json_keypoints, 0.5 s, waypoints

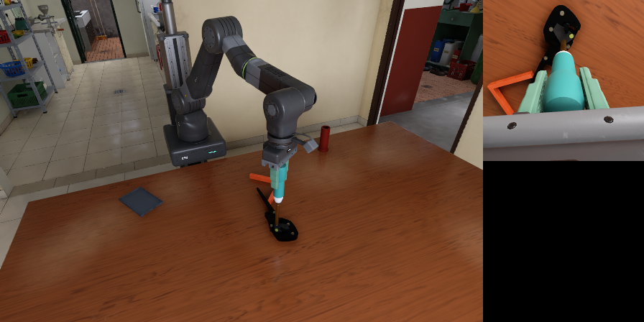R 708 134 204, -1 -1 -100, 57 -82 0, 37. Base. Camera 1301 -164 703, -80 25 -55, 33 94 -4
{"arm": {"points": [709.4, 134.7, 323.9, 692.1, 157.4, 203.9, 724.7, 110.2, 203.9]}, "base": [0.0, 0.0, 0.000]}

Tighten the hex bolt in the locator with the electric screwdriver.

{"arm": {"points": [708.6, 135.1, 316.7, 694.3, 153.6, 196.6, 721.3, 114.4, 196.8]}, "base": [-0.1, -0.2, 0.000]}
